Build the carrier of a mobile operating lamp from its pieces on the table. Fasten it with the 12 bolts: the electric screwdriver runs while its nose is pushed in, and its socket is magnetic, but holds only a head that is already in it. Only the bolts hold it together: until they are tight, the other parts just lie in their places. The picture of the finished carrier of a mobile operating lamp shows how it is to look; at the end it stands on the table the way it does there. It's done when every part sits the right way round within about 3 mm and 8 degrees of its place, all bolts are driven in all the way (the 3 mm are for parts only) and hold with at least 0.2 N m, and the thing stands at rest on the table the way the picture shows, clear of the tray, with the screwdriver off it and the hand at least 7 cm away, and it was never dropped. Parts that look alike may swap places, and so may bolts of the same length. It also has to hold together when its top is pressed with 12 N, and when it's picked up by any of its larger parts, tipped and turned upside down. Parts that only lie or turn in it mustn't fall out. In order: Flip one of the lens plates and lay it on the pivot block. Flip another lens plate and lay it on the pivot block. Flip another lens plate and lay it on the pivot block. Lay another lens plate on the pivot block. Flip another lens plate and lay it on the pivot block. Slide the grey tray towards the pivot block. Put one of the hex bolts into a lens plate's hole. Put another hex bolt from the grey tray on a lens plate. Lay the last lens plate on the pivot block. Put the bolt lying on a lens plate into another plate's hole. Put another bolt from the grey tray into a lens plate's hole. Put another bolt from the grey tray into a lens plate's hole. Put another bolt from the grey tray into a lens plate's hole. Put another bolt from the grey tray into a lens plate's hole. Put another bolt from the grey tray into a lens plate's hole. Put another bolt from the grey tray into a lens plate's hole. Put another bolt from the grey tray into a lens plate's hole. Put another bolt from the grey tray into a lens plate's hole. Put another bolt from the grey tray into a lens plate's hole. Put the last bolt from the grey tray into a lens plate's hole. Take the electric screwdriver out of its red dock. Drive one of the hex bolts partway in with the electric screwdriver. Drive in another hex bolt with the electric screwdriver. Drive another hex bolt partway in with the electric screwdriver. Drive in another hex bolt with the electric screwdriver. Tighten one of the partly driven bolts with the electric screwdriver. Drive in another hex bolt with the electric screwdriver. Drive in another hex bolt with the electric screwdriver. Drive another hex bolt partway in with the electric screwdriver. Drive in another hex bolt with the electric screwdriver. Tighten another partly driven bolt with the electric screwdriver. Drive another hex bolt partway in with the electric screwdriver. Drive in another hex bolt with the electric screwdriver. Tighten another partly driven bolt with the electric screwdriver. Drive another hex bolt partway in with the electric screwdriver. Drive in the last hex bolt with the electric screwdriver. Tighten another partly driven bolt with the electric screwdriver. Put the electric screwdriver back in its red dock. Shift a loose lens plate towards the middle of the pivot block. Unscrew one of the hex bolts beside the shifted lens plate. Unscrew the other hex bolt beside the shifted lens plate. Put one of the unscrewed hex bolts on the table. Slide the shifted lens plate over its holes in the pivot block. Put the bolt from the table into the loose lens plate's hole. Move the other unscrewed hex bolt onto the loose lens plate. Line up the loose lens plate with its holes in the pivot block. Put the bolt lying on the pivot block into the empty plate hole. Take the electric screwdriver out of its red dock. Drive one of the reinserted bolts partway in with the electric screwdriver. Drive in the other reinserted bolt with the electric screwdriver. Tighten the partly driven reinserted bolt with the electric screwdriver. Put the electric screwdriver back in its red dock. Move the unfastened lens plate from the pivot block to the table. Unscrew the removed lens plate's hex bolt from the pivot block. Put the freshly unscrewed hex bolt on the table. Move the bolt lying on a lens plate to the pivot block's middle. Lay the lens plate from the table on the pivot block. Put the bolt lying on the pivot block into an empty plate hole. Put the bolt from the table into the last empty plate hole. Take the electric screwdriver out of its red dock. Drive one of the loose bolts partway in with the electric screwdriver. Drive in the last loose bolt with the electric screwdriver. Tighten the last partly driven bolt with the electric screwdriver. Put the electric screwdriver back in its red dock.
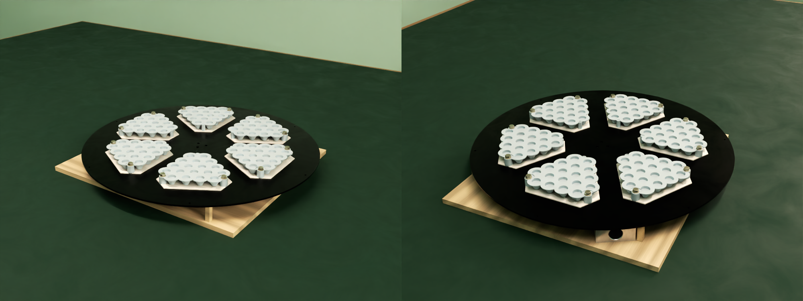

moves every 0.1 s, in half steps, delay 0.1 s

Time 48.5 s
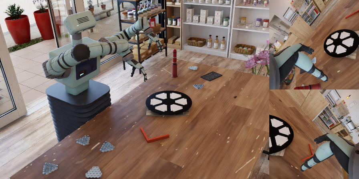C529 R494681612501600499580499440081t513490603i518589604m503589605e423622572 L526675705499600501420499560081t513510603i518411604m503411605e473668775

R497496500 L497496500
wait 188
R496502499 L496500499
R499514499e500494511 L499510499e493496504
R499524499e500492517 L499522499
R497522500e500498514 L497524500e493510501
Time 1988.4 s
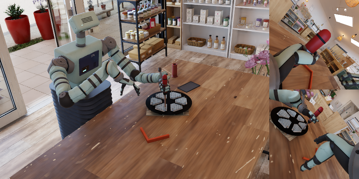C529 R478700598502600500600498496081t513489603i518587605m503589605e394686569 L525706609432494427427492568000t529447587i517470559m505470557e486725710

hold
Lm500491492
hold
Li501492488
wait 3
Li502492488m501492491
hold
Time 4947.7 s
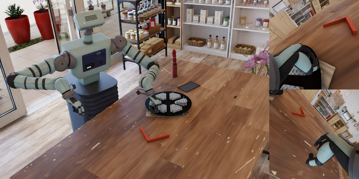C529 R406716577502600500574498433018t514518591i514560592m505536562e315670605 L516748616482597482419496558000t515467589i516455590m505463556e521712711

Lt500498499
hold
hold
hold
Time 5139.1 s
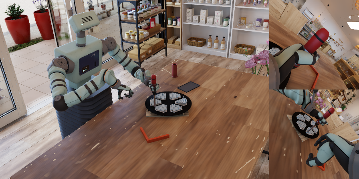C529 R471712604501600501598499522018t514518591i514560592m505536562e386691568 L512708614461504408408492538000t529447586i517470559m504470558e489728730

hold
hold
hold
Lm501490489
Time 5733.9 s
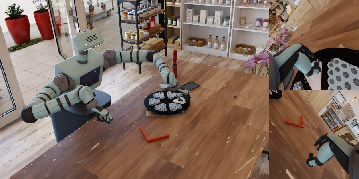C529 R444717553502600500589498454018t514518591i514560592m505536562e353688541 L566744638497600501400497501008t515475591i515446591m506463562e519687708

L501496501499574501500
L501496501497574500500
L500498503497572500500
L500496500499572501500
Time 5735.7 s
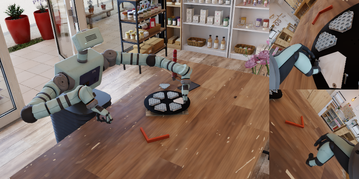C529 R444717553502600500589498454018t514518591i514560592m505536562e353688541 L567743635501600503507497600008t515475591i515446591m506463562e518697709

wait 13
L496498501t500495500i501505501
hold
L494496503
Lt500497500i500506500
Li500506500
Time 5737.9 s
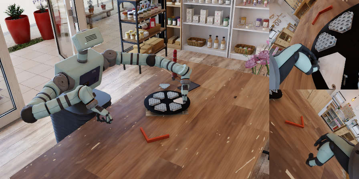C529 R444717553502600500589498454018t514518591i514560592m505536562e353688541 L566743635501600503507497600000t515469591i516454593m506463562e518697710

L499498501t500497497i501506497m500500498
Lm500500497
hold
L499498501500494500500t501496498m500500497
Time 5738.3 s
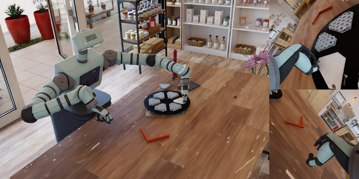C529 R444717553502600500589498454018t514518591i514560592m505536562e353688541 L566743634501600503507497600000t514469590i516455592m506463560e518697710

L497498503500484500500
L499498504500470500500m500500497
L499498504500456500500
L499498504500450500500m500500497e501476527
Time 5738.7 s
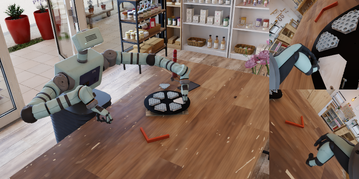C529 R444717553502600500589498454018t514518591i514560592m505536562e353688541 L566743635500600503490497599000t514469590i516455592m506463557e518695715

L499498504500448500500
L497498506500446500500i501505498
L497498506500446500500m500499499
L497498506500448500500
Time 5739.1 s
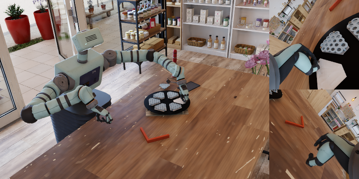C529 R444717553502600500589498454018t514518591i514560592m505536562e353688541 L567743635499600504451496587000t515469590i516455592m506463554e518689719

L497498506500448500500
L499500504500446500500
L497500503500446500500
L497500503500446500500
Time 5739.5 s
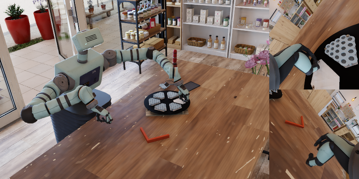C529 R444717553502600500589498454018t514518591i514560592m505536562e353688541 L567743636497600503421496561000t515469590i516455593m506462554e518686717

L497500503501446499500
L494498503501446499500
L494498503500448500500
L496500501500448500500
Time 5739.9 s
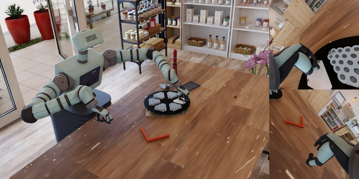C529 R444717553502600500589498454018t514518591i514560592m505536562e353688541 L567743637497600501403497524000t515468590i516455593m506462554e519686712

L496500501501446499500
L496500501501446499500
L494500500500448500500
L496498499501448501500e495496443
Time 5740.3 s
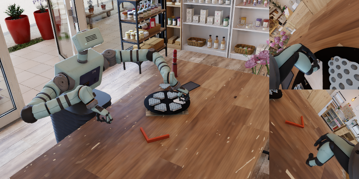C529 R444717553502600500589498454018t514518591i514560592m505536562e353688541 L566743638497600500401497484000t515469590i516455592m506462554e518686703

L496498499503446500500
L494498500501452499500
L494498500500464500500
L494498500500478500500
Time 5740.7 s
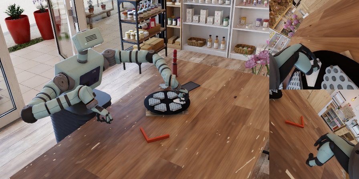C529 R444717553502600500589498454018t514518591i514560592m505536562e353688541 L565743638497600499414497449000t515469590i516455592m506462554e517684694

L496498499500490500500
hold
hold
hold
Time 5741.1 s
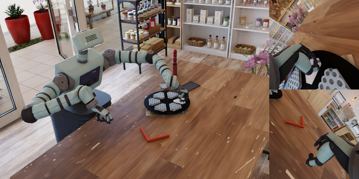C529 R444717553502600500589498454018t514518591i514560592m505536562e353688541 L565743638497600499418497443000t515469590i516455592m506462554e517685692

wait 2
Li501504498
Lt500499499i500502499
Lt500501500i500499500
hold
Lt500503500i500498500
Lt500503500i500497500
Lt500505500i499495500
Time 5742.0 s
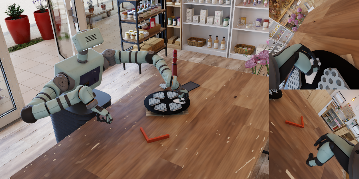C529 R444717553502600500589498454018t514518591i514560592m505536562e353688541 L565743638497600499418497443001t515471590i516453592m506462554e517685692

Lt500505500i499491500m500501504
Lt500503500m499500505
Li499497499m499500505
Lm500500505
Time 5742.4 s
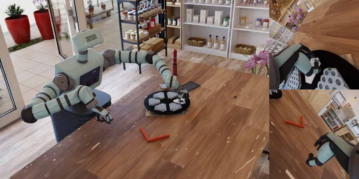C529 R444717553502600500589498454018t514518591i514560592m505536562e353688541 L565743638497600499418497443008t514475590i515445592m505463558e517685692

Li500501500m500501504
hold
hold
hold
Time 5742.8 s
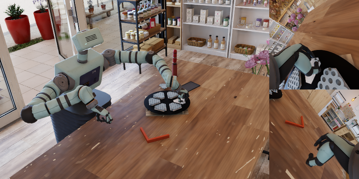C529 R444717553502600500589498454018t514518591i514560592m505536562e353688541 L565743638497600499418497443008t514475590i515446592m505464562e517685692

hold
hold
hold
hold
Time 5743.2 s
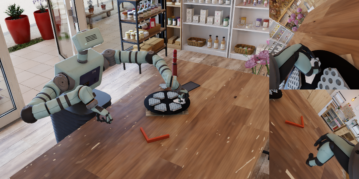C529 R444717553502600500589498454018t514518591i514560592m505536562e353688541 L565743638497600499418497443008t514475590i515446592m505464562e517685692

hold
hold
hold
hold
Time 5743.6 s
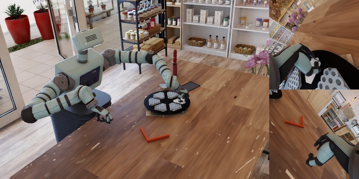C529 R444717553502600500589498454018t514518591i514560592m505536562e353688541 L565743638497600499418497443008t514475590i515446592m505464562e517685692

hold
hold
hold
hold
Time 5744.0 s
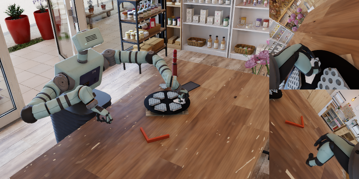C529 R444717553502600500589498454018t514518591i514560592m505536562e353688541 L565743638497600499418497443008t514475590i515446592m505464562e517685692

hold
hold
hold
hold
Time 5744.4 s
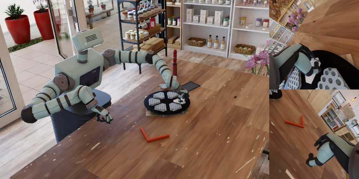C529 R444717553502600500589498454018t514518591i514560592m505536562e353688541 L565743638497600499418497443008t514475590i515446592m505464562e517685692

hold
hold
hold
hold
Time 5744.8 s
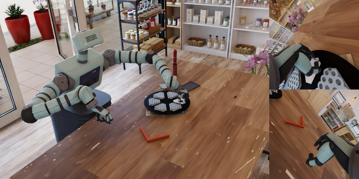C529 R444717553502600500589498454018t514518591i514560592m505536562e353688541 L565743638497600499418497443008t514475590i515446592m505464562e517685692

hold
hold
hold
hold
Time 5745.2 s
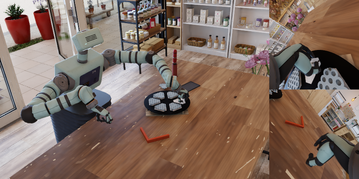C529 R444717553502600500589498454018t514518591i514560592m505536562e353688541 L565743638497600499418497443008t514475590i515446592m505464562e517685692

hold
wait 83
L497494503
L497492506t500499500i500501500
L497488506497502497500i500503499
